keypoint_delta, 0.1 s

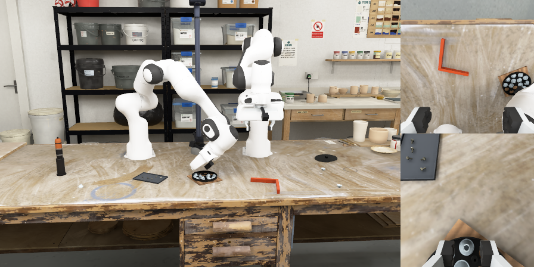R -23 559 1595, -64 70 31, 44 0 90, 28. L 257 323 1426, 0 100 0, -100 0 -6, 80. Camera 618, 0 24 97, 100 0 0

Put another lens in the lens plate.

R480482496499502496505502506 L500500500
